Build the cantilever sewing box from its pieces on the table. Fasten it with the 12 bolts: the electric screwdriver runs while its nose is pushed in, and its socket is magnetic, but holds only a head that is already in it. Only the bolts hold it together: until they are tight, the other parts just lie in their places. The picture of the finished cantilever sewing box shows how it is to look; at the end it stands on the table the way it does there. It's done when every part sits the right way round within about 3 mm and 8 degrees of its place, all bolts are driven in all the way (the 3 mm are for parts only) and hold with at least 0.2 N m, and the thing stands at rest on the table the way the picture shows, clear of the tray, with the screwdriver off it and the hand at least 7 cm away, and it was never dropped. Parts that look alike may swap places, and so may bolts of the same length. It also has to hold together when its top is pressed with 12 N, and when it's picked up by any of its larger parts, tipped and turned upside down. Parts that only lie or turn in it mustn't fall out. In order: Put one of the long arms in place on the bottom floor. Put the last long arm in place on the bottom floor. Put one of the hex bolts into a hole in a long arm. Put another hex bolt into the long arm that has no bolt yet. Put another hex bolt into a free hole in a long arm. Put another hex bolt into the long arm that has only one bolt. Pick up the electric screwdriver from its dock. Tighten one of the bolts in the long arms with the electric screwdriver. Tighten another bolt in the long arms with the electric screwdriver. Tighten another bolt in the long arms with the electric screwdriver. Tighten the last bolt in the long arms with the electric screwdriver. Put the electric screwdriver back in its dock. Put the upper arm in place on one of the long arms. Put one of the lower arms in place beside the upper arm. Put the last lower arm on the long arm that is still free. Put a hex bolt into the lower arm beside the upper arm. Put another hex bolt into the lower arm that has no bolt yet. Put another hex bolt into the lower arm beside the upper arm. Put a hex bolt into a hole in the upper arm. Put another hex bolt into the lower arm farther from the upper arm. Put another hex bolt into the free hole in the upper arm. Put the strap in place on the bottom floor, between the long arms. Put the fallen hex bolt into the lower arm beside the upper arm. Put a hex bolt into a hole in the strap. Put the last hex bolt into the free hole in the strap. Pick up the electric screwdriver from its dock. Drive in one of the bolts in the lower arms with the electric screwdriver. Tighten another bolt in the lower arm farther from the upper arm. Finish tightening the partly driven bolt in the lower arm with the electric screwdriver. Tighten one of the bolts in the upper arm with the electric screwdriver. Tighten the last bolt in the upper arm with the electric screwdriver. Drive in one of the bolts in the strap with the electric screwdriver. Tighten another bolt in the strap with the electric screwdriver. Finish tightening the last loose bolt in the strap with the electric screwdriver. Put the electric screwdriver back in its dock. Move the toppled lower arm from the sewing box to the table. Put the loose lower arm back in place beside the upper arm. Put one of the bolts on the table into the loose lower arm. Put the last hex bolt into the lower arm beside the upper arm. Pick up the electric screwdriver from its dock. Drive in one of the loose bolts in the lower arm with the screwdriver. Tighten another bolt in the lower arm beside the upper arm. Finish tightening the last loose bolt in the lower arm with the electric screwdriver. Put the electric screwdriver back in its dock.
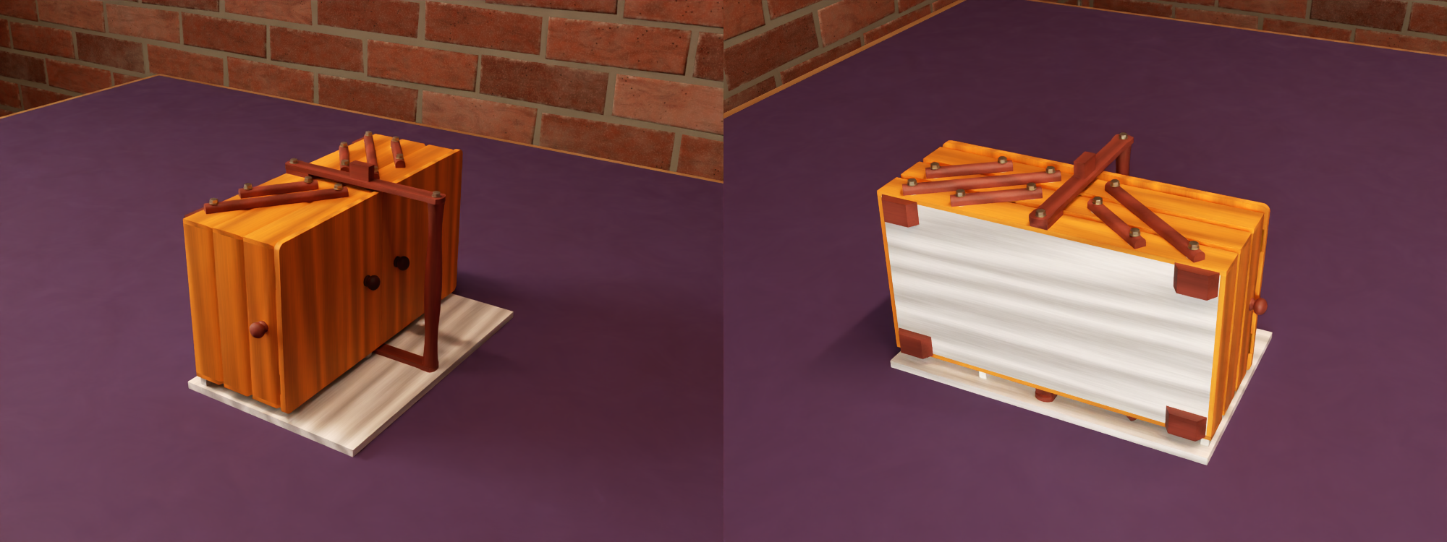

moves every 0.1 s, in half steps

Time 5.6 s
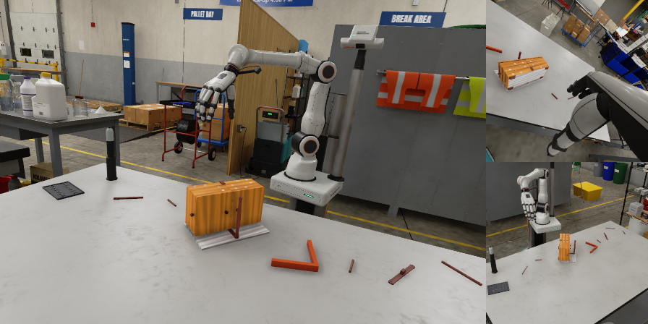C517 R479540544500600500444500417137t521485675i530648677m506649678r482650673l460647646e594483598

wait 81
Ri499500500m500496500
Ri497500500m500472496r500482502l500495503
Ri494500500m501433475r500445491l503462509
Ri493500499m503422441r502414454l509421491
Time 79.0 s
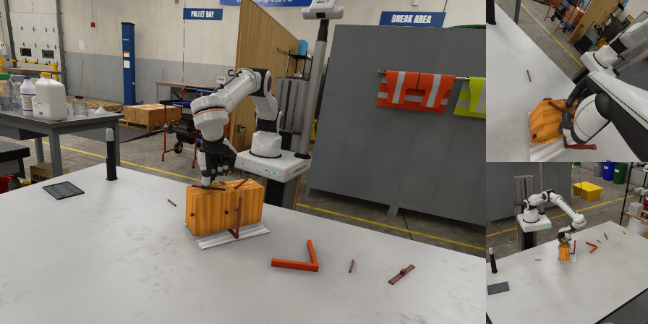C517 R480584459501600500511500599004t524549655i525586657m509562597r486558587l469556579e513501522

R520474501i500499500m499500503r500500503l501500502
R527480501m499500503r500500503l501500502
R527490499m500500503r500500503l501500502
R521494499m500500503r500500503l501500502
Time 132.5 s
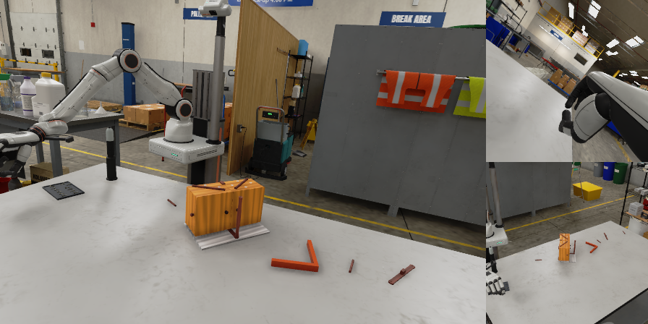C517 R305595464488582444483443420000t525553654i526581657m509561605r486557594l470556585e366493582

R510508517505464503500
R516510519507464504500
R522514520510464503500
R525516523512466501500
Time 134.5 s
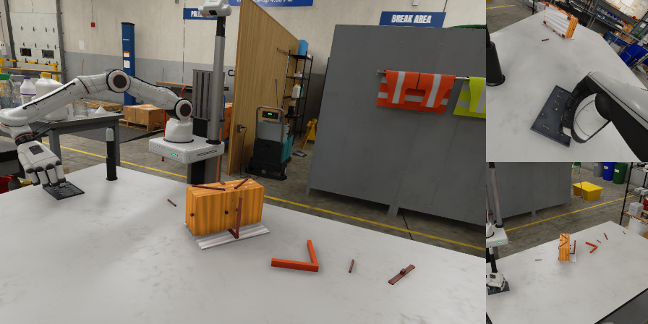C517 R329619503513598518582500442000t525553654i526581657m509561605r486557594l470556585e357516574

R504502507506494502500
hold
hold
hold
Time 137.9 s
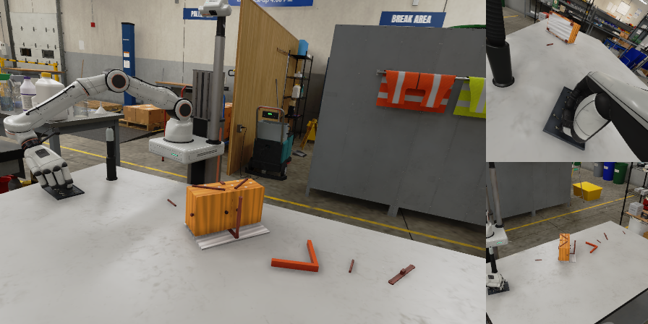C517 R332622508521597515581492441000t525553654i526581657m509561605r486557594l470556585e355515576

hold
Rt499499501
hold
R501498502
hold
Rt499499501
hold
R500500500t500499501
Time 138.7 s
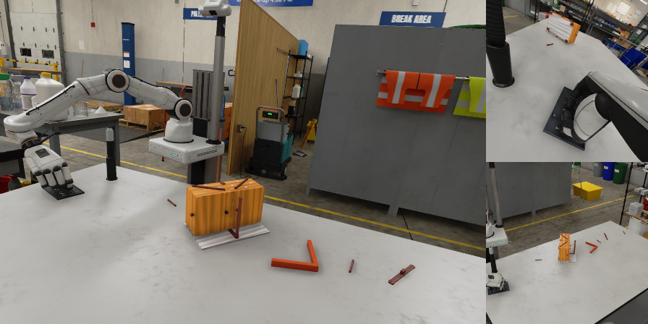C517 R332622508521597515581492441000t524553654i526581657m509561605r486557594l470556585e355515576

hold
hold
Rt499501501i500498500
Rt500504500i501495500
hold
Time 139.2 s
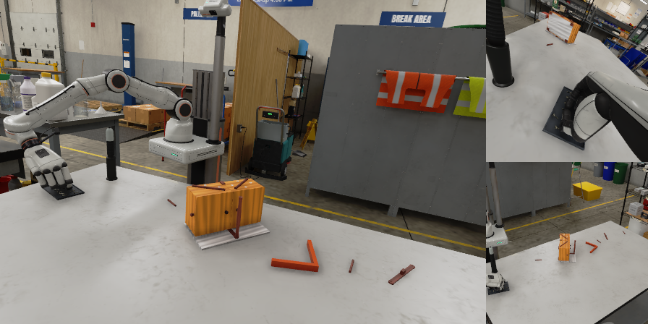C517 R332622508521597515581492441000t524555655i526578657m509561605r486557594l470556585e355515576

Rt500504500i501495500
Rt500499500i500499500
R501496502t500500499i500499499m500500499r500500498l500500498
R501490502m500500497r500500497l500500497
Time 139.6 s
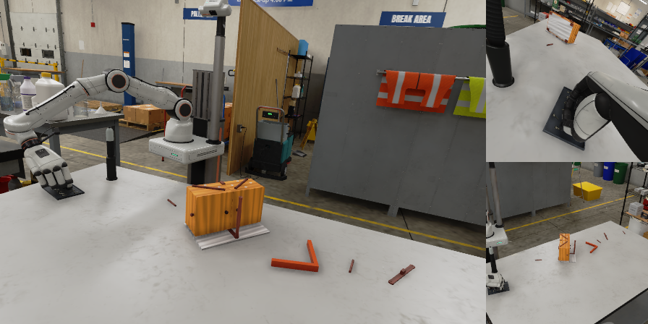C517 R332622508521597515581492441000t524555655i527577657m509562605r486557594l470556584e355515576

R502486501t500502499i500498499r500500497
R502486501m500500497r500501498l501500498
R501488502r500501498
R499488502
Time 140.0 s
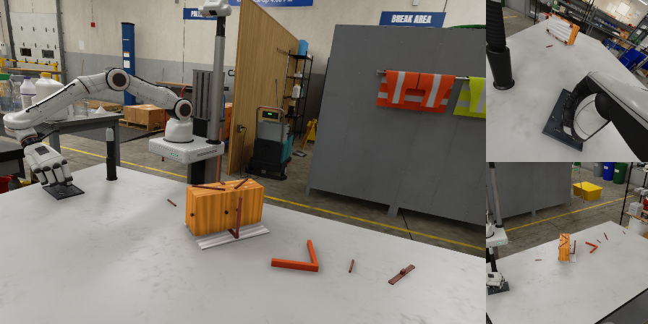C517 R332619508521597515581492442000t524555654i526576657m509562601r486558590l470556581e356514576

R499490502
hold
hold
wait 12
R502498501
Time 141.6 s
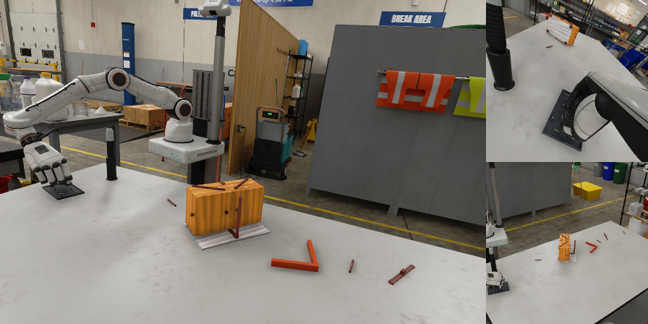C517 R332618508521597515581491441000t524555654i526576657m509562601r486558590l470556581e356513576

R509492498500498500500
R520484495499496498500
R534476488498492499500
R546474483496490499500
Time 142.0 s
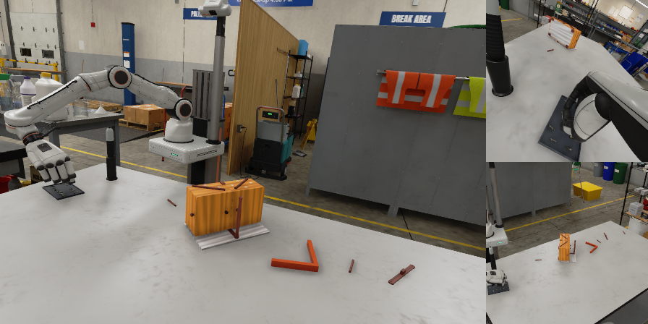C517 R336616506521597515582491444000t524555654i526576657m509562601r486558590l470556581e358511576

R557474478496488499500
R567474474495484497500
R576470470493482496500
R582466470492482498500
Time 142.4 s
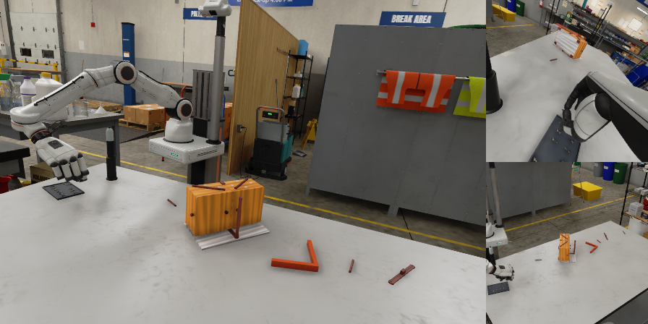C517 R353609499520597512589487456000t524555654i526576657m509562601r486558590l470556581e365506572

R587464469492480498500
R589466467490480497500
R589468469488480497500
R590466470488480497500
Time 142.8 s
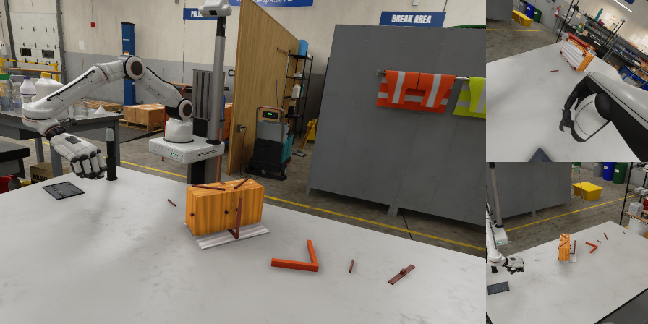C517 R372602492519598508595484472000t524555654i526576657m509562601r486558590l470556581e375500569

R588464471488480497500
R586464471486480496500
R587464469484480498500
R589466469484480498500
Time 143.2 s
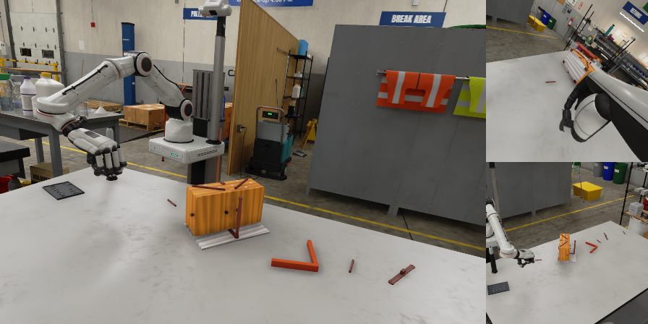C517 R392594484518598500598482489000t524555654i526576657m509562601r486558590l470556581e385495567

R589466469484480498500
R586464471484480498500
R587462469484480500500
R584466470484482500500
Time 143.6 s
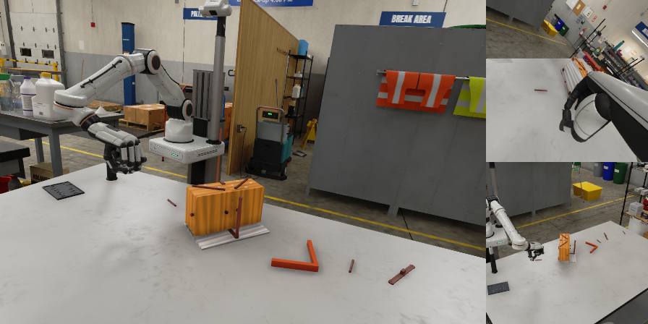C517 R411587476519598492598482507000t524555654i526576657m509562601r486558590l470556581e394492566

R586468471484482500500
R586466473482482499500
R588466471482482499500
R588468473482482499500
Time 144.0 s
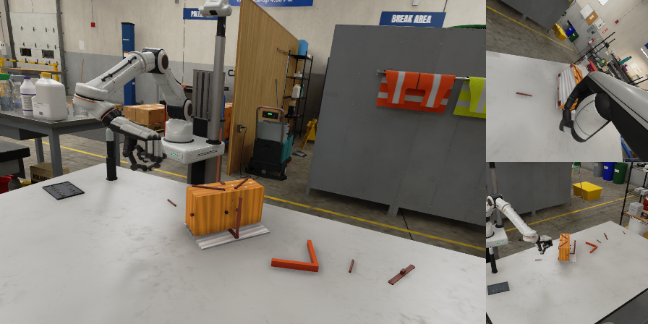C517 R431580469520596482596485523000t524555654i526576657m509562601r486558590l470556581e403490565

R589472474482484499500
R589474474481484501500
R591478476483484502500
R592482478484484500500
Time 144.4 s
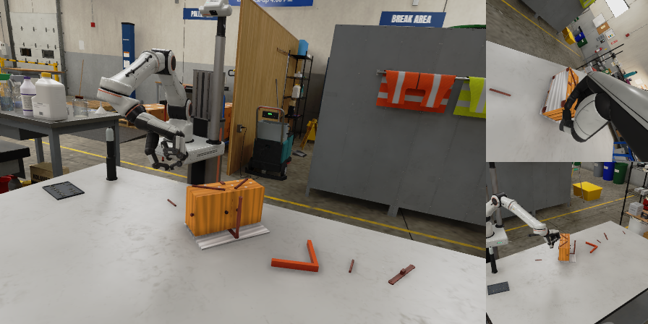C517 R451575462521594472593490536000t524555654i526576657m509562601r486558590l470556581e412491564

R594486481484484500500
R593490483484486500500
R588496486484488500500
R581500490485488500500
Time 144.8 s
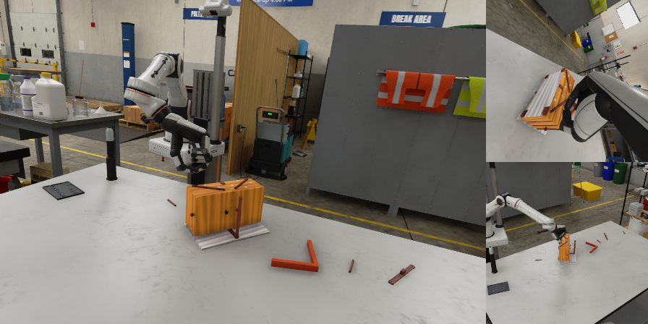C517 R471574458524590464588496547000t524555654i526576657m509562601r486558590l470556581e420493562

R572504494489490501500
R565508498492492500500
R551516503492494500500
R534518503494496500500
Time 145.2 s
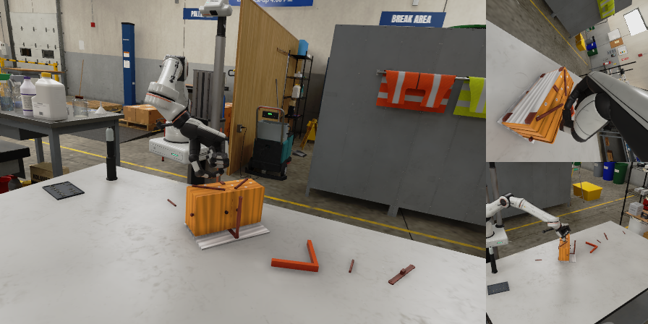C517 R485577457524588460585500552000t524555654i526576657m509562601r486558590l470556581e427496560

R518516503496496499500
R506514502
R499510504
R499504504
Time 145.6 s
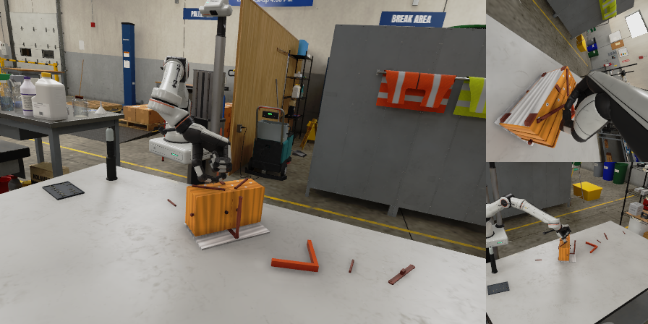C517 R486580457526588460584500554000t524555654i526576657m509562601r486558590l470556581e428497560

hold
hold
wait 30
R510498503
R522500502
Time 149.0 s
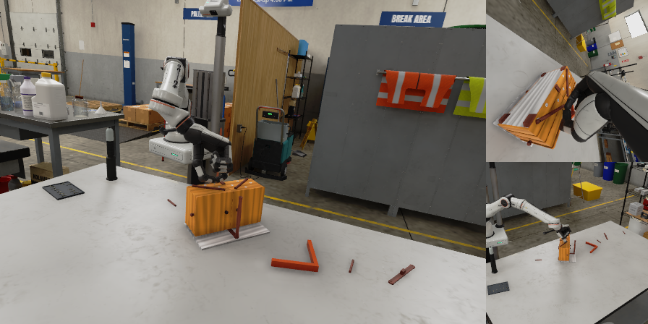C517 R488580457526588460584500554000t524555654i526576657m509562601r486558590l470556581e428497560

R529502501
R525502500
R520502501
R515504504
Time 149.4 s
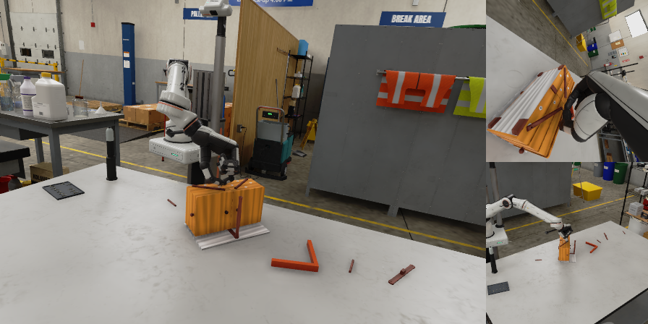C517 R493582456525588460584500553000t524555654i526576657m509562601r486558590l470556581e431499559

R509504504
R505502503
hold
R499498502
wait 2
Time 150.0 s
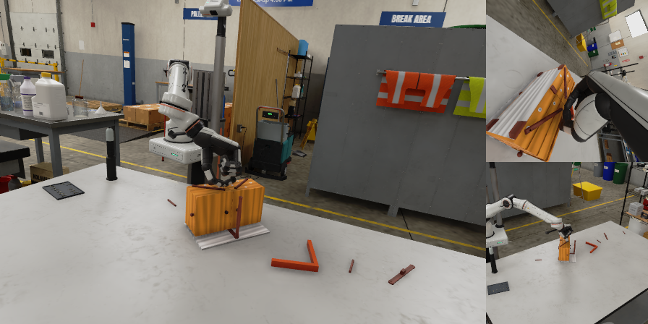C517 R494583456526588460584500554000t524555654i526576657m509562601r486558590l470556581e431499559

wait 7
R499498502
R499500502
R502500501
R501500502
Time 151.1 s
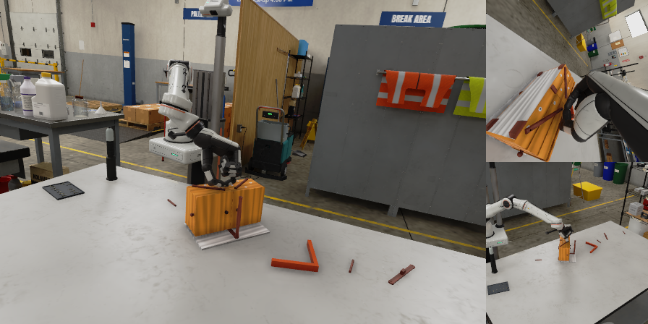C517 R494583456526588460584500553000t524555654i526576657m509562601r486558590l470556581e431500558

R501500502
hold
hold
R499498502498502499500
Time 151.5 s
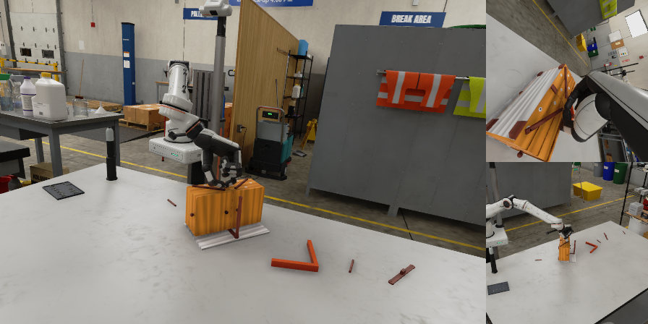C517 R494583456526588460585500553000t524555654i526576657m509562601r486558590l470556581e432500558

R499498502495502497500
R498496506491500494500
R497496505487500493500
R497498505487500493500
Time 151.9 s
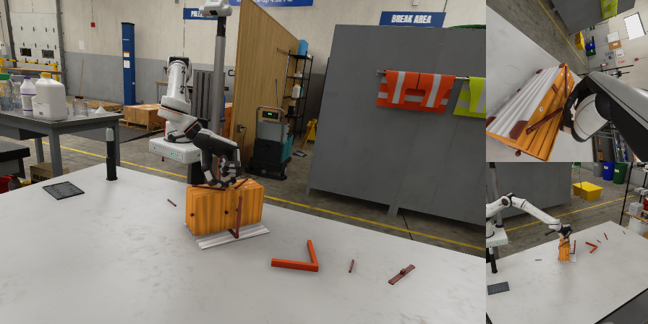C517 R494583456529584453585500553000t524555654i526576657m509562601r486558590l470556581e430496561

R497498505487500493500
R498498506487498493500
R500498506487498493500
R498498506487500493500
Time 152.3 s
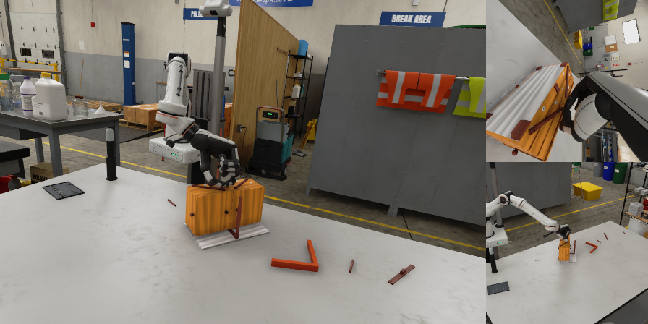C517 R494583456534577446585500553000t524555654i526576657m509562601r486558590l470556581e429492563

R496498507487500493500
R498498508487500493500
R498500506487500493500
R497500505487500493500
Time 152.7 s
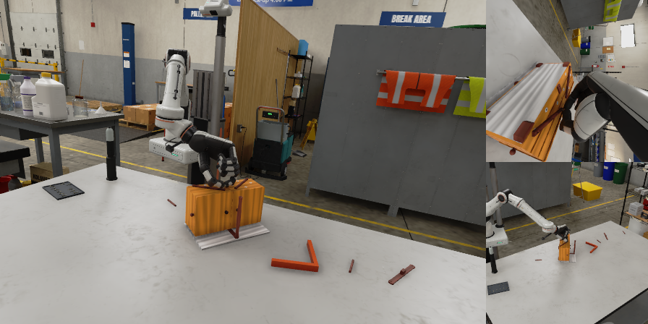C517 R494583457538569439585500553000t524555654i526576657m509562601r486558590l470556581e428489566

R497498503487500493500
R497498505488500491500
R497500505488500491500
R497500505487500493500
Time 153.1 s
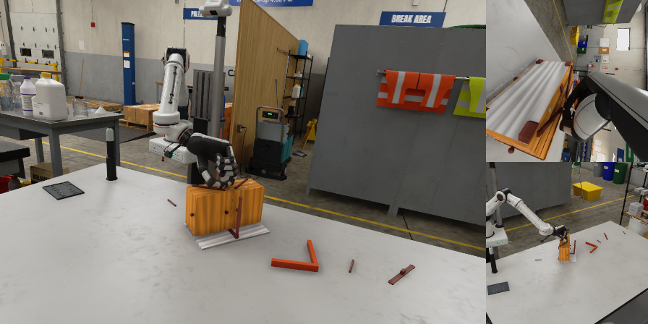C517 R494583457542561433585500553000t524555654i526576657m509562601r486558590l470556581e426487567

R498500506487500493500
R498500506487500493500
R497500503489500493500
hold
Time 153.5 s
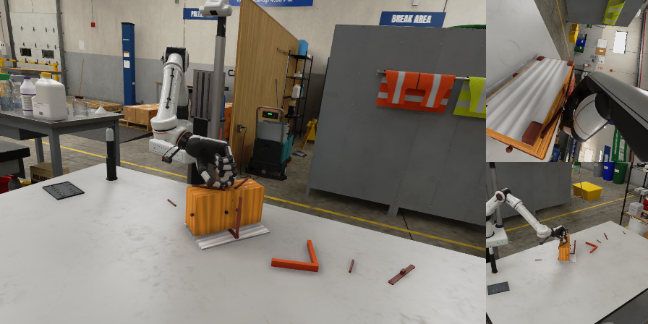C517 R494583457545553428585500553000t524555654i526576657m509562601r486558590l470556581e426486568

hold
hold
hold
hold
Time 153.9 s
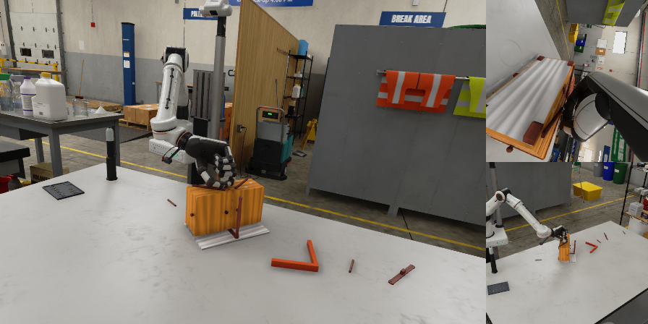C517 R494583457545553428585500553000t524555654i526576657m509562601r486558590l470556581e425486568

hold
hold
R499498504496500499500
R498498506491500496500
R498500506489500493500
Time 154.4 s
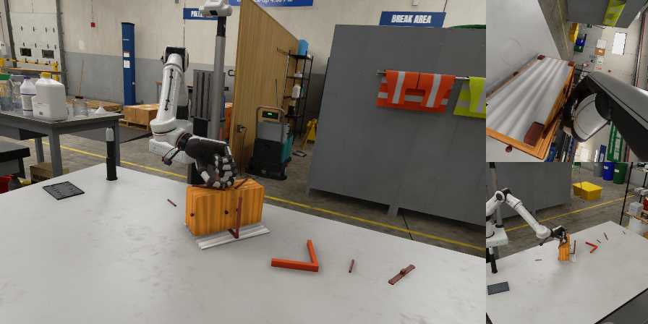C517 R494583457546549426585500553000t524555654i526576657m509562601r486558590l470556581e425486568

R498500506489498493500
R499502504491498496500
R499500502495500497500
hold
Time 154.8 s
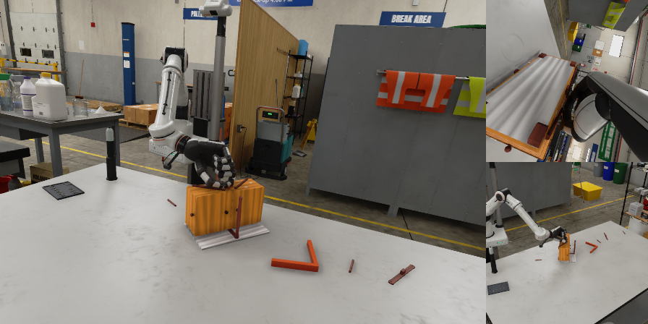C517 R494583457548543424585500553000t524555654i526576657m509562601r486558590l470556581e425487567

hold
hold
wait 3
Rt500501500i500499500
Rt500499500i500501500
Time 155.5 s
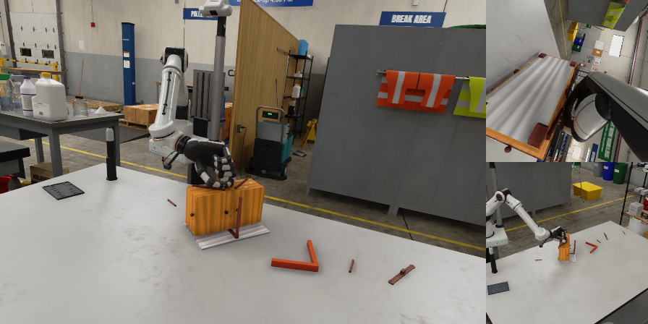C517 R494583457548543424585500553000t524555654i526576657m509562601r486558590l470556581e425487567

hold
Rt500498500i500502500
Rt500497500i499503500
hold
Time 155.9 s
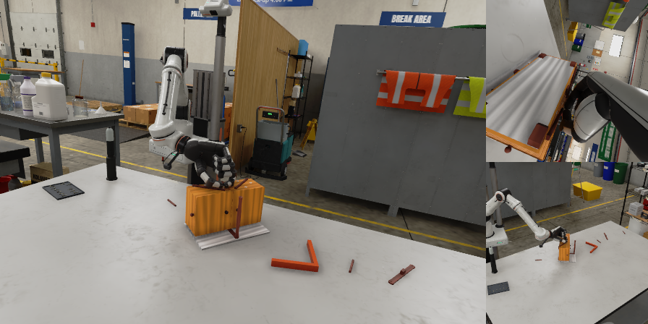C517 R494583458548544424585500553000t524553654i526578657m509562601r486558590l470556581e425487567

Ri500501500
Rt501500500i500502500m500500502r500500501l500500501
R497496503i500501500m500500503r500500503l500500502
R496496507m500500503l500500503
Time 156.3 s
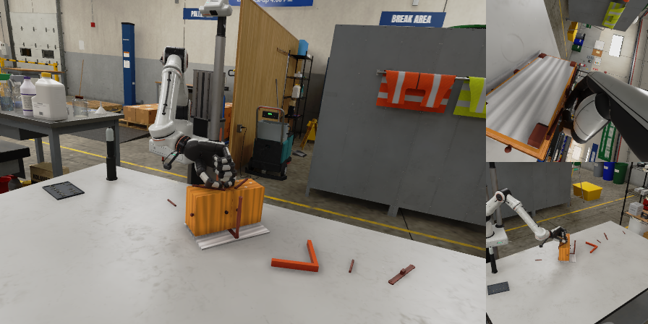C517 R494583458548543424585500553000t524552654i526580657m509562603r486558591l470556582e425487567

R496494509t500501500r500499502
R496494507
R496494507m500500501
R496494509r500500501
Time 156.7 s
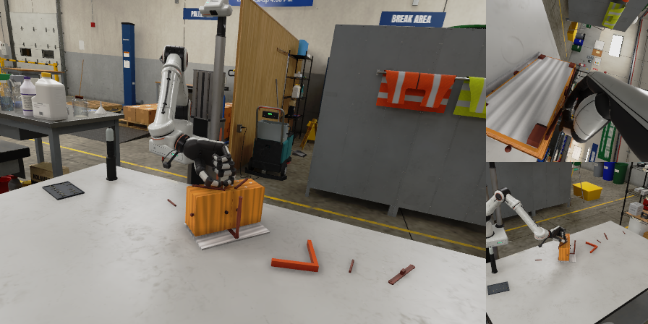C517 R493582459548543424585500553000t524553654i526581657m509561604r486557593l470556584e424486568

R498490506507500504500
R502486499521500514500
R506482493530500520500
R504482493532500521500
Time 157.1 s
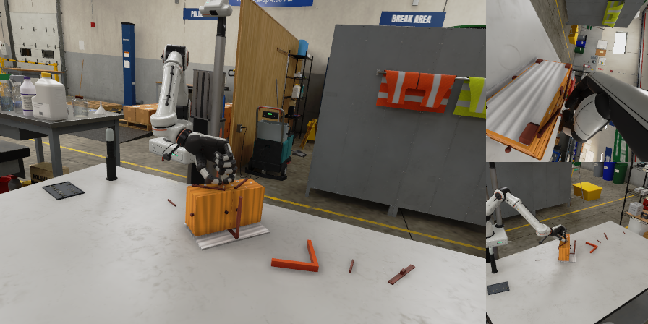C517 R493581459544557431585500553000t524553654i526581657m509561605r486557594l470556584e425485569

R502486494532500521500m499501501
R503486495532500521500
R506486493532502521500
R504486493532502519500
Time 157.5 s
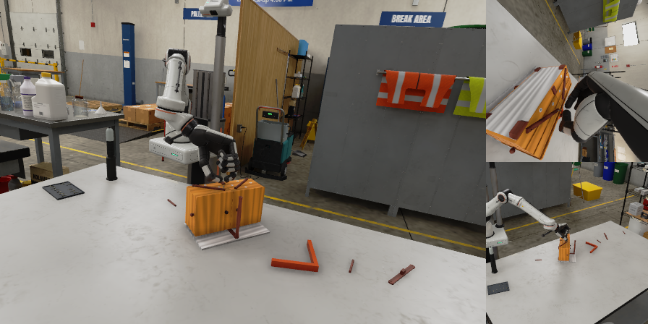C517 R493579458533578447584501554000t524553654i526581657m508562605r486557594l470556584e428490565

R504488493532502519500
R504490493532500521500
R505494497534500521500
R499532529548502523500
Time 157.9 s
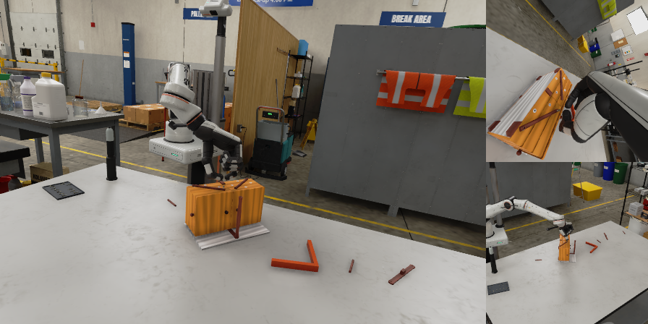C517 R493578457520593469584500554000t524553654i526581657m508562605r486557594l470556584e433506555

R497544526539502518500
R505482481503500505500
R505448472486500496500
R502470494
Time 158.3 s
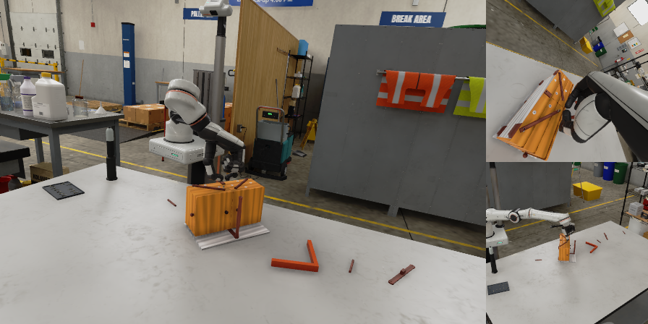C517 R493577457513597479585500553000t524553654i526581657m508562605r486557594l470556584e436527548

hold
hold
hold
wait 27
R497498503
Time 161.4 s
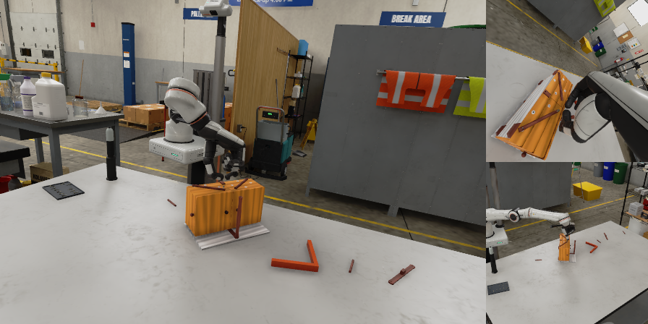C517 R493577457513597479585500553000t524553654i526581657m508562605r486557594l470556584e436526548

R485494494499504498500
R472492482499510496500
R459488475498514491500
R452486469497518489500
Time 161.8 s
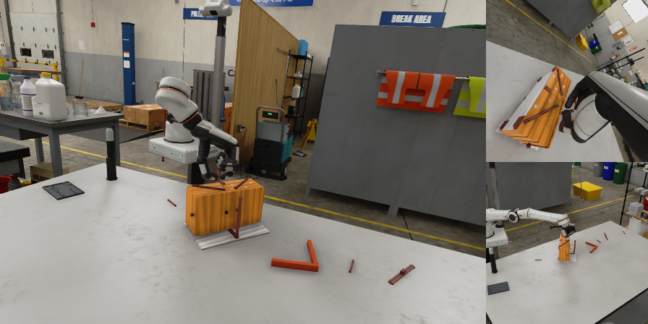C517 R490577453515596478587498549000t524553654i526581657m508562605r486557594l470556584e432525548

R440478462495522486500
R431476453494526482500
R426476450493528480500
R427476448491530479500
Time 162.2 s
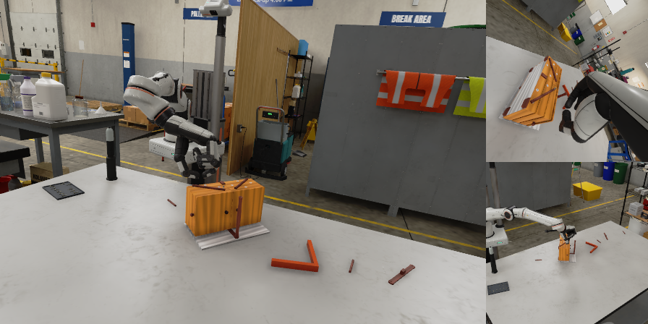C517 R474572442522593471594487531000t524553654i526581657m508562605r486557594l470556584e422517549

R430476451491530479500
R435476454489528479500
R439474457487528478500
R442474460487530480500
